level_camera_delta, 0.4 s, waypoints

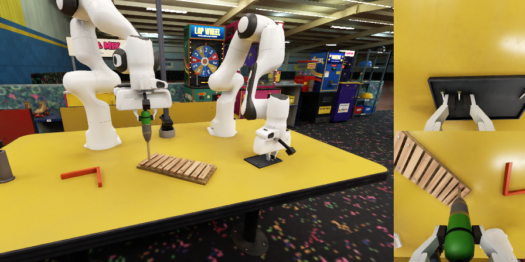R -195 179 732, 1 100 1, -95 1 -31, 36. L 347 384 820, 0 100 0, -89 0 -47, 11. Camera 401, 0 30 95, 100 -1 0

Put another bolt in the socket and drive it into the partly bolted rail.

R500504500500500501464 L500499500500500500496
